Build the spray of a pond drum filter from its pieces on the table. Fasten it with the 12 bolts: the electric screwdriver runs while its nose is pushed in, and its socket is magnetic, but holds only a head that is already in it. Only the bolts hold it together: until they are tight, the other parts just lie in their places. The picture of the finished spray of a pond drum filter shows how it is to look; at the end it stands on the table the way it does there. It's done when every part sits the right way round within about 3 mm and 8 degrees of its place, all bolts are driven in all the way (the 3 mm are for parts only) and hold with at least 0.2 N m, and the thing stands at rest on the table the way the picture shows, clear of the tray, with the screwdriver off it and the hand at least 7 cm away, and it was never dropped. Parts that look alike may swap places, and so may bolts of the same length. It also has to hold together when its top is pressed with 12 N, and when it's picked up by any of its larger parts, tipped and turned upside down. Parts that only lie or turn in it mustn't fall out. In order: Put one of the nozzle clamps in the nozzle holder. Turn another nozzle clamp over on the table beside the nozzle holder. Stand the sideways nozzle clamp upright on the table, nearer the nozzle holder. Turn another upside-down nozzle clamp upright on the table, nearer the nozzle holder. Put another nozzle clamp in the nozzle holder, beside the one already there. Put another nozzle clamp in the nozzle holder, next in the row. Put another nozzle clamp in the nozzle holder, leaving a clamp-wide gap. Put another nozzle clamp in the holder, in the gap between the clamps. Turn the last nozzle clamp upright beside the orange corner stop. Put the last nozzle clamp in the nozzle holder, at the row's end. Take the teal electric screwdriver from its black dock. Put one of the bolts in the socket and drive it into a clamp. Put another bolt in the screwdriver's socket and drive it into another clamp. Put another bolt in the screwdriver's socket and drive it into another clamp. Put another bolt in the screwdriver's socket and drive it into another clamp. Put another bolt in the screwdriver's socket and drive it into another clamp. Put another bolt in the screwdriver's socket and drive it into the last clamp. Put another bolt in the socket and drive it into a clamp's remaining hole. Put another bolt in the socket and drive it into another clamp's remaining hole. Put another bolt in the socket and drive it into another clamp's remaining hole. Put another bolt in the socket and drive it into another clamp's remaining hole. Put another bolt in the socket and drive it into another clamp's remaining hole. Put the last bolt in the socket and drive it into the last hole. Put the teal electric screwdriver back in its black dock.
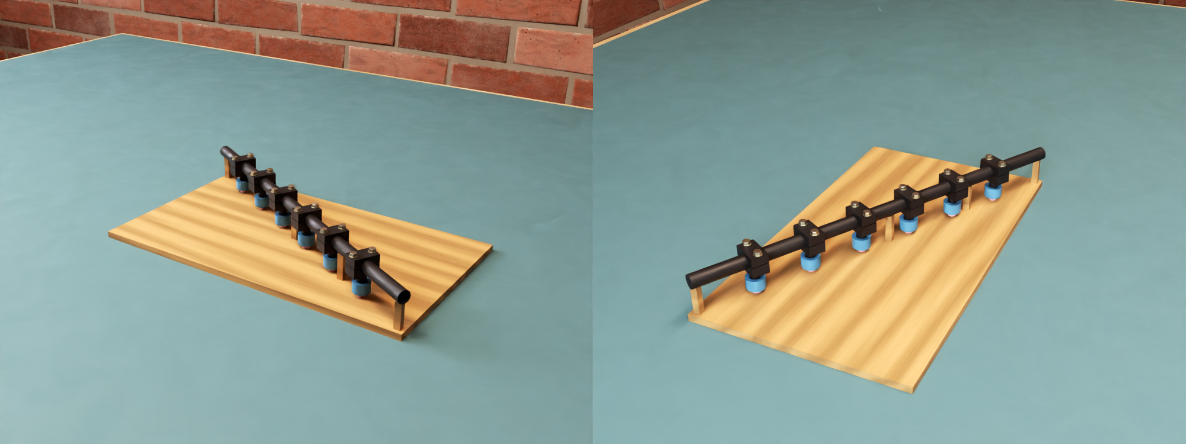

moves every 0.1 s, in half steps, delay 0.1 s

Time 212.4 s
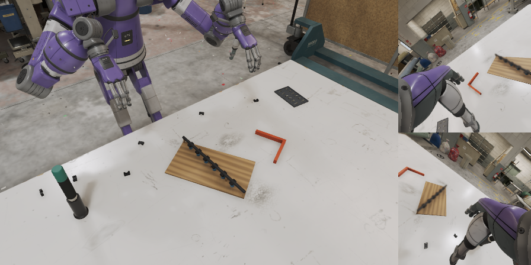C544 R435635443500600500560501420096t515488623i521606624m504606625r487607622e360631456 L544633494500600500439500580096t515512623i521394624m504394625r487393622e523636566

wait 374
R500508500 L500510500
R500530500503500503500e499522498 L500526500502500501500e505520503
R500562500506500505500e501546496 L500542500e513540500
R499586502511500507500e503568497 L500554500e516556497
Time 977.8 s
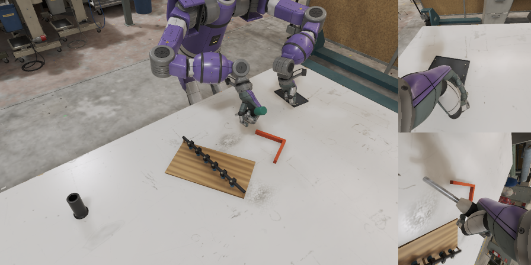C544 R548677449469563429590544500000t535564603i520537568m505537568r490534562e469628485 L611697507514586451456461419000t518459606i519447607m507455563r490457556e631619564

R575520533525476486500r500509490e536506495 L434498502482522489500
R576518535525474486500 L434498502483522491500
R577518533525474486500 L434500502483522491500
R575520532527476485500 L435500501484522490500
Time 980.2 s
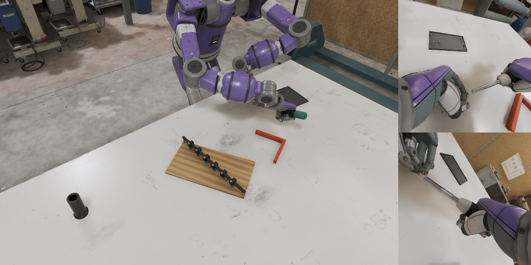C544 R596697474521594472579500561000t535564603i520537568m506536568r491534561e498642488 L573698506501562421420454463000t518459606i520447607m507455563r490457556e613627548

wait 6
R500498500
hold
hold
hold
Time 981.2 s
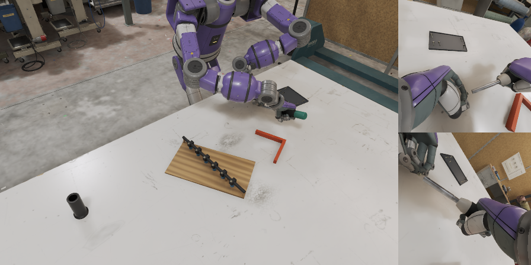C544 R596697474521594472579501562000t535564603i520537568m506536568r490534562e498642488 L573698506501562421420454463000t518459606i520447607m507455563r490457556e613627548

hold
Rr498509491
hold
hold
Rr499509491
hold
hold
hold
Rr500509491
hold
hold
Lt501495498
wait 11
Ri501509489
hold
Rr499509491
hold
hold
Rm499507492
hold
L503498497t501497498i500504498
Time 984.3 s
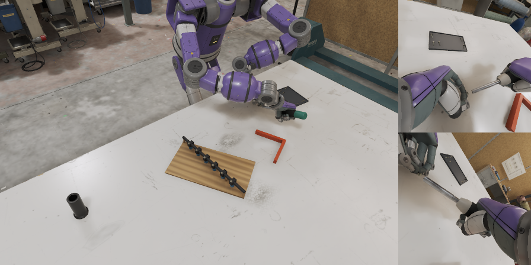C544 R596697474521594472579501561000t535564603i520537568m505536568r491534562e498642488 L573698506501562421420454463000t518459606i520446607m507455563r490457556e613627548

L506498492i500503498
L507496489
L508496491m500500501r500500501
Rm500507492 L505496494t501498499
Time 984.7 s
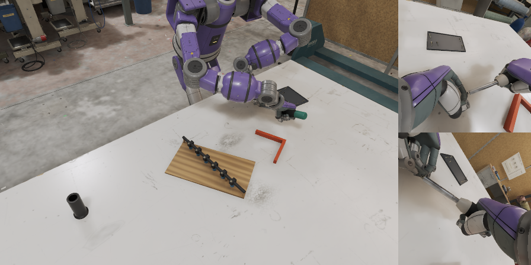C544 R596697474521594472579501562000t535564603i520537568m505536568r491534562e498642488 L574698504501562421420454463000t519459606i519446607m507455563r490457556e614627548

L503496497i500502499m500501502
Lr500501501
L501498498t500498499
Rm501507492 L501500498m500500501
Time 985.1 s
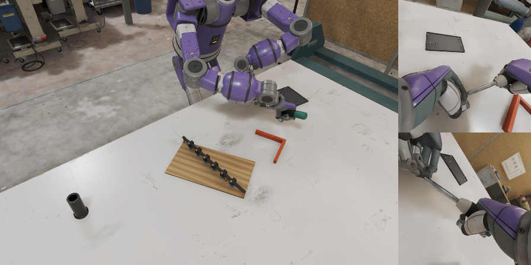C544 R596697474521594472579501561000t535564603i520537568m505536568r491534562e498642488 L574697504501562421420454462000t519459606i519446607m507456565r490458557e614626549

Lr500500501
L501500498501502502500
L500500500502502501500
L500498500507502502500
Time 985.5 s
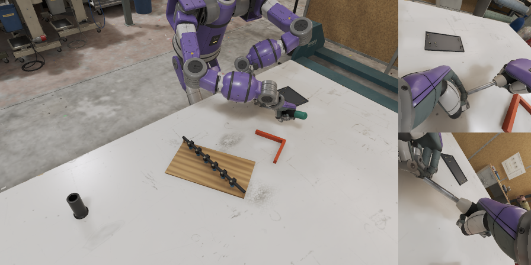C544 R596697474521594472579501561000t535564603i520537568m506536568r491534562e498642488 L575697504500562422420453463000t518459606i519446607m507456565r490458558e615626549

L500498500512506507500m500500501
L502496499516508510500
L502496501517510509500
Rm500507492 L502498501514508506500
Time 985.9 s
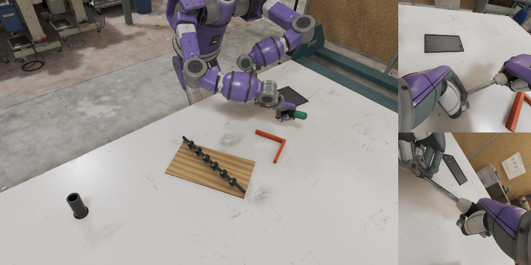C544 R596697474521594473579501561000t535564603i520537568m506536568r491534562e498642488 L574697504494569428420453462000t518459606i519446607m507456566r490458558e617624550

hold
L500500500
hold
Rm499507492
Lt501497498i500503498
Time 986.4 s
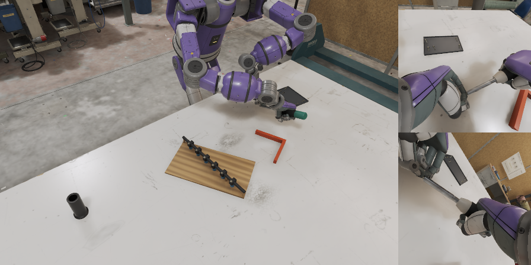C544 R596697474521594472579501561000t535564603i520537568m506536568r491534562e498642488 L574697504491572431420454462000t518459606i519446607m507456566r490458558e618622551

L501498498505500503500t502494497i501505497m500500499
L503494497510502505500i501506497m500499498r500499499
L505492494r500499498
L506492494m500499498
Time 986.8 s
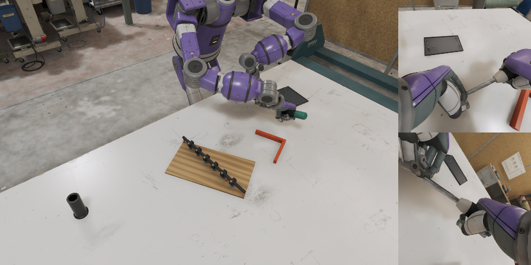C544 R596697474521594472579501561000t535564603i520537568m505536568r491534562e498642488 L574697504489574434421454461000t518459606i519446607m507456565r490458558e619621551

L506492492t502493496
L506492492r500500499
R499500502m500507492 L505494490
L506494492
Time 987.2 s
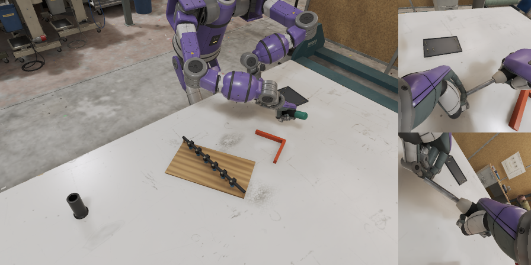C544 R596697474520594473579501561000t535564603i520537568m505536568r490534562e499642488 L575696503489575435421454460000t517459606i519447608m507455563r490457556e619620552

hold
Rm501507492 L505496494
Li501506496
hold
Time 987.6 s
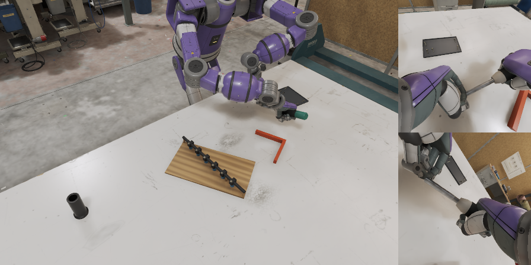C544 R597696474520594473579500561000t535564603i520537568m505536568r490534562e499642488 L575696503489575435421454460000t517459606i519446608m507455563r490457556e619620552

hold
L503498497t502495497
L500500500t502496498i501505497
L497504505i501504497
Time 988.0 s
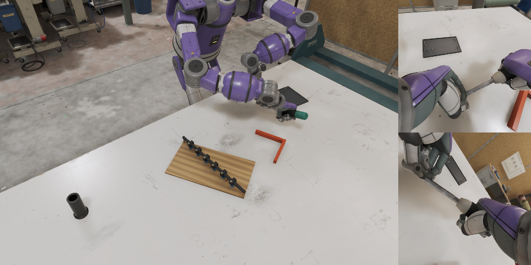C544 R597696474520594473579500561000t535564603i520537568m506536568r490534562e499642488 L575696503489575435421453460000t517459606i519446608m507455563r490457556e620620552

Ri502509489 L495506506t502497499i500503498
L495506506t502498499m500501501r500500501
L494506508m500501502r500501502
Rm499507492r500510492 L493506511i500502498
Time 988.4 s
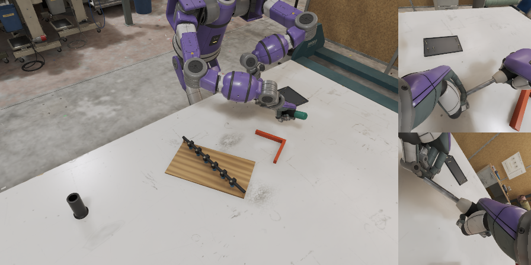C544 R596697474520594473579501561000t535564603i520537568m506536568r491534561e499642488 L575697504489575434421454460000t518459606i519446608m507455563r490457556e619621551

L491508511t500498499m500500502r500501502
Ri501509489 L491508511i500502499
L491506513501500502500m500500502r500500502
L493506512
